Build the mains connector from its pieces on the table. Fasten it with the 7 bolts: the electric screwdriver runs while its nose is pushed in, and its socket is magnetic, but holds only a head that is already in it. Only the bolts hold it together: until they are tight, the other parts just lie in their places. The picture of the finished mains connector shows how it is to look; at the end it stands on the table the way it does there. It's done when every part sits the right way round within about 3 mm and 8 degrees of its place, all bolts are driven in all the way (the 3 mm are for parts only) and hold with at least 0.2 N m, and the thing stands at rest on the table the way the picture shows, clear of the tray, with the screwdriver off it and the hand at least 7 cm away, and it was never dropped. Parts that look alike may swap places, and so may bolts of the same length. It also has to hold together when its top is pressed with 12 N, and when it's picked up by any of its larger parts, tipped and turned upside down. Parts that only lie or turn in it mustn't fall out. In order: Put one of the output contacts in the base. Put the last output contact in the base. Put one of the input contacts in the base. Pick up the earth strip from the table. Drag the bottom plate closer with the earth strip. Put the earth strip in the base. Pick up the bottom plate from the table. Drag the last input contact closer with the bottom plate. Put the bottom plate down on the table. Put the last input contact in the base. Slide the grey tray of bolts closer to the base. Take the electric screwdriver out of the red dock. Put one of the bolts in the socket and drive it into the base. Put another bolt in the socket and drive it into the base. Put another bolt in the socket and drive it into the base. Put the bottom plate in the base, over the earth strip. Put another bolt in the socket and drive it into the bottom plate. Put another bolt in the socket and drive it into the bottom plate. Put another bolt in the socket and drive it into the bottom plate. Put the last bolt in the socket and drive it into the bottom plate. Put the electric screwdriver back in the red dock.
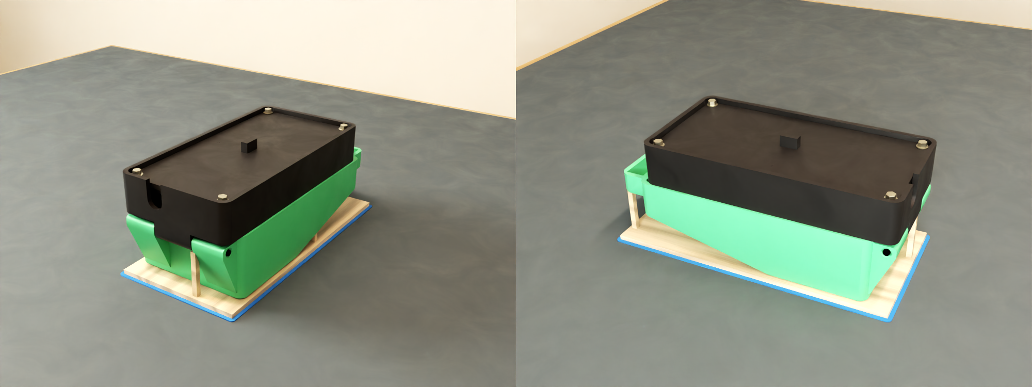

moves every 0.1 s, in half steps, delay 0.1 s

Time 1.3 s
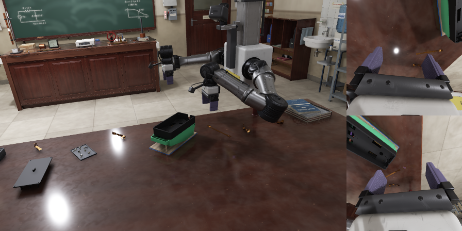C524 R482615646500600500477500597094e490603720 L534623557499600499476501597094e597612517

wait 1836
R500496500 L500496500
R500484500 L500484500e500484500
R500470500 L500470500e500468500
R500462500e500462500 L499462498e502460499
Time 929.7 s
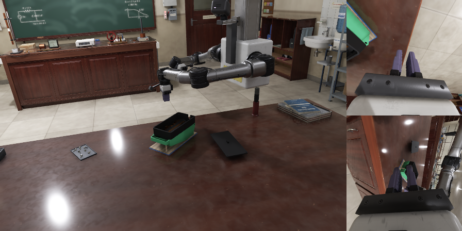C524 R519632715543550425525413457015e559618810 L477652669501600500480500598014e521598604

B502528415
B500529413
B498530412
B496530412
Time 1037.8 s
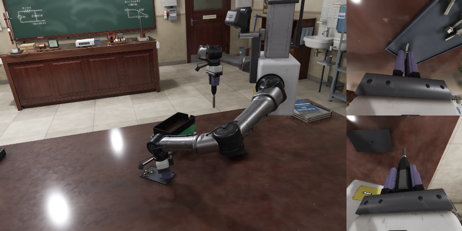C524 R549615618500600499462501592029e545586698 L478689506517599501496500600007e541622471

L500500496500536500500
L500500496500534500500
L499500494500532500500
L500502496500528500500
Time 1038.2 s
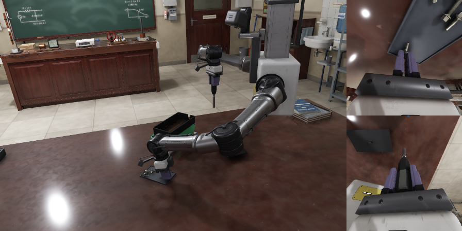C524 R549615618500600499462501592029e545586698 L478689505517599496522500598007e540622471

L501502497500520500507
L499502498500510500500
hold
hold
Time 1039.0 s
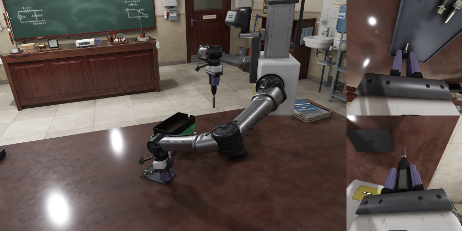C524 R549615618500600499462501592029e545586698 L478689504516598494536500593014e540622471

L498488501501502502500
L490474503503506505500e498484497
L482462508503510510500
L471458514506514515500
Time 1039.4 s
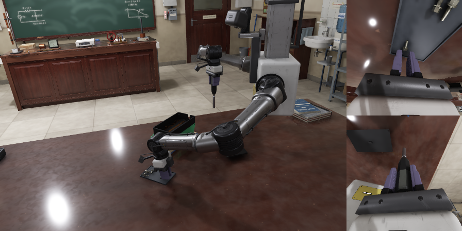C524 R549615618500600499462501592029e545586698 L477686504514599494538500592014e540620471

L463466521508520518500
L467478519507520517500
L474488515505514513500
L484496509502508508500
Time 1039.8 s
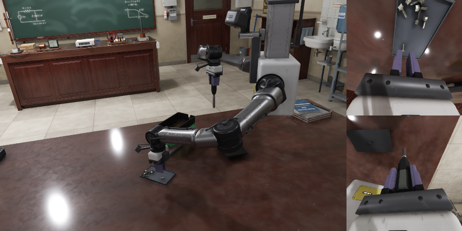C524 R549615618500600499462501592029e545586698 L470679508502600498550501587014e540618471

hold
hold
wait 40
L500500500500498500497
L499506498500494500496
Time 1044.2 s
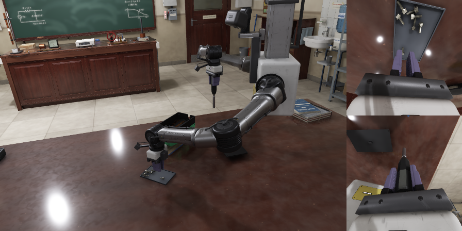C524 R549615618500600499462501592029e545586698 L468679509499600498553502585014e539618471

L496516497500488500509
L496524497502484499500
L498530497503484501500
L499532498501488502500
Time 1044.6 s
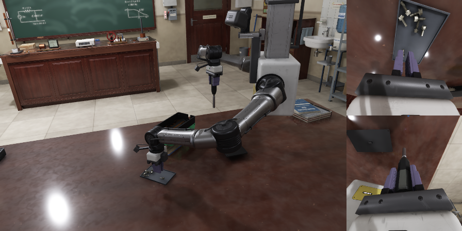C524 R549615618500600499462501592029e545586698 L468682509499600499546501589010e539619472

L499530498
L500528500500500500497
L500524500
L500518500
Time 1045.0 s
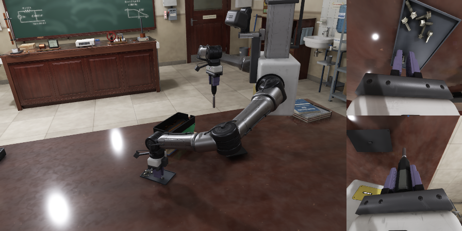C524 R549615618500600499462501592029e545586698 L468689508499600499542501591013e539622473

L500512500
hold
hold
L500500500500500500497
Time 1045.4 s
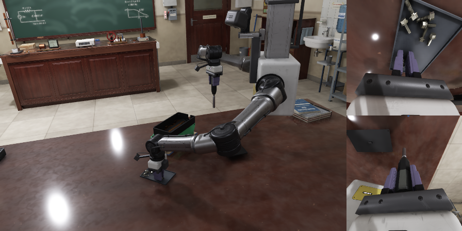C524 R549615618500600499462501592029e545586698 L468691508499600499542501591010e539623473

L500500500500500500509
L500500500500500500497
hold
hold
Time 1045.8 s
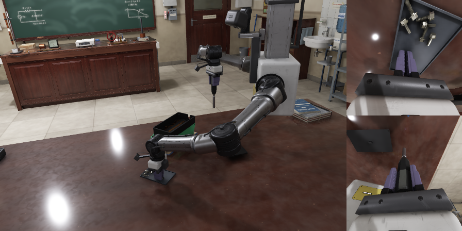C524 R549615618500600499462501592029e545586698 L468691508499600499542501591005e539623473

L500500500500500500509
L500500500500500500509
L500500500500500500497
L500500500500500500497
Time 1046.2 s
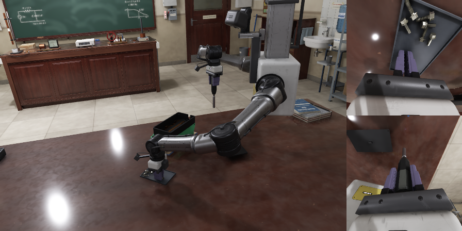C524 R549615618500600499462501592029e545586698 L468691508499600499542501591006e539623473

hold
hold
hold
hold
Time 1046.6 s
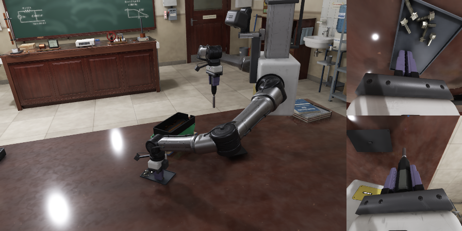C524 R549615618500600499462501592029e545586698 L468691508499600499542501591004e539623473

hold
L500500500500500500509
hold
hold
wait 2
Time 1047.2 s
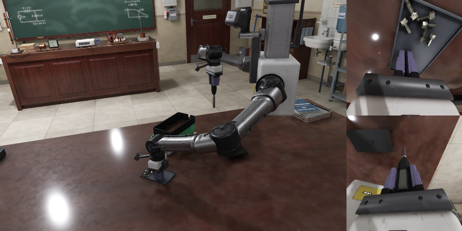C524 R549615618500600499462501592029e545586698 L468691508499600499542501591005e539623473

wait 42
R497498495 L500490500
R496498489498500501500 L500478500
R492496477497500502500 L501460502500498500500
R489494467496500505500 L506448506501496497500
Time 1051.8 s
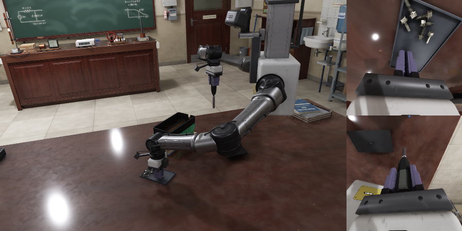C524 R548615616500600498462502592029e544585696 L468687508499600499541501591005e539621472

R487494461496500505500 L516452516501492490500
R486496459496500505500 L527466524502486483500
R486496459496500505500 L537480534504480479500
R486494459496500505500 L545486539505476476500
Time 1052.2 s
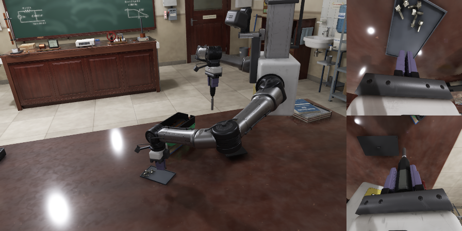C524 R545614608497600495462503592029e542585691 L472679512507600501534497594005e539619472

R486494459494500506500 L549490542506474474500
R485494458494500506500 L547492543506474474500
R485494458496500505500 L545492544506474474500
R485494458495500503500 L547490543504474475500
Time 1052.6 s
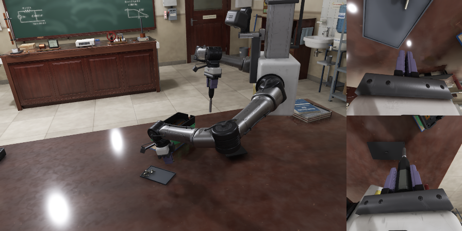C524 R542613599493599491461505592029e539584684 L482677521524597508514488598005e539620472

R486494459493500504500 L547490543504474475500e498500501
R486494459494500506500 L545490544507474476500
R486492459496500505500 L545490544506474474500
R488494458496500505500 L544490542506474474500
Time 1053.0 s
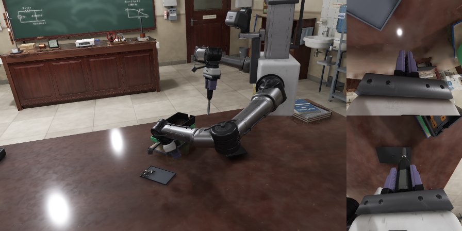C524 R539612590490599488461508592029e537583677 L492675530538591518492484598005e538621473

R485494458496500505500 L544490542506474474500
R485494458494500506500 L544490542507474476500
R486494459494500506500 L542488543505474476500
R487496461496500505500 L543488545504474475500
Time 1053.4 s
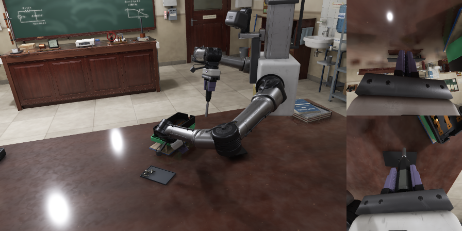C524 R536611580486598484461510592029e535582668 L503673540550580531467484593005e540623472

R489502467497500502500 L543488545506476474500
R491508475497500502500 L544488542506474474500
R492516486 L544490542507474476500
R495522491 L545490544507474476500e511502491
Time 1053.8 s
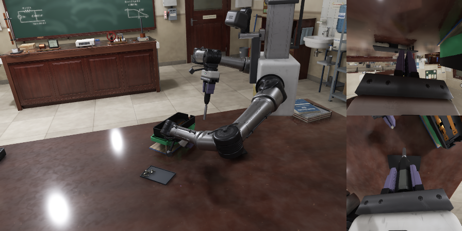C524 R534612575485597482461511591029e534583664 L511670549557570543450488586005e541625471

R497526495 L543490545506474474500
R497524495 L541488544504474475500
R495522496 L539488540505476476500
R496522497 L538488539506476478500
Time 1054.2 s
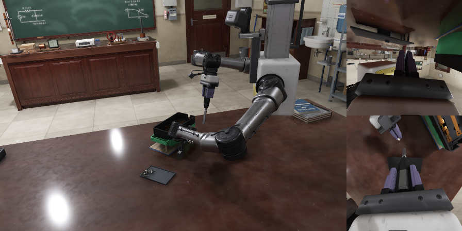C524 R533618574485597482461511591029e534586662 L522668559559556558431496573005e544626469

R496518497 L530490529504482482500
R498510497 L521494521502488487500
R499504498 L509496511503494494500
hold
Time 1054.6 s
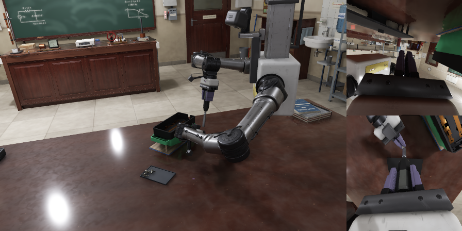C524 R533621573485597482461511591029e533588662 L526667564558549565425501566005e545627468

L500500500500498500500
hold
hold
hold
hold
